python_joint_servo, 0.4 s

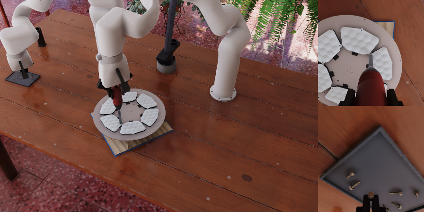R joints 19 20 -51 136 -6 35 101, 391 -603 49, -21 -25 -94, 80 -60 -2, 2. L joints 97 39 -84 97 40 81 64, 499 28 251, 0 -1 -100, 83 -56 0, 36. Camera 1195 552 1015, -64 -32 -70, -44 90 0
right.servo_j([0.324, 0.348, -0.884, 2.368, -0.110, 0.607, 1.771])
right.gripper.move(0.002)
left.servo_j([1.698, 0.682, -1.465, 1.685, 0.696, 1.421, 1.114])
left.gripper.move(0.036)

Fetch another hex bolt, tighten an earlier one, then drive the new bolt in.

right.servo_j([0.348, 0.184, -0.799, 2.308, -0.016, 0.942, 1.546])
right.gripper.move(0.000)
left.servo_j([1.706, 0.706, -1.477, 1.699, 0.719, 1.417, 1.101])
left.gripper.move(0.000)
